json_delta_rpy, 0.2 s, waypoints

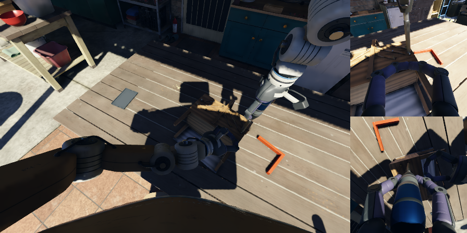R 381 -270 278, 0 0 -100, -50 86 0, 23, tips 0 -21 145, 0 19 145. L 352 -223 176, 46 -80 -38, -87 -50 0, 0, tips 0 5 130, 0 -5 130. Base. Head 0 55. Camera 90 -2 680, 57 0 -82, 0 -100 0

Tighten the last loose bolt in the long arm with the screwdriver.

{"right": {"position": {"x": -0.1, "y": 0.4, "z": 0.7}, "grip": 0.07, "thumb": {"thumb_x": 0.0, "thumb_y": 20.4, "thumb_z": -8.5}, "index": {"index_x": 0.0, "index_y": -29.0, "index_z": -13.5}}, "left": {"position": {"x": 0.0, "y": 0.2, "z": 0.1}, "thumb": {"thumb_x": 0.0, "thumb_y": -2.4, "thumb_z": -1.3}, "index": {"index_x": 0.0, "index_y": 3.4, "index_z": -2.9}}, "base": {"forward": 0.1, "left": 0.1, "turn_left": 0.0}}
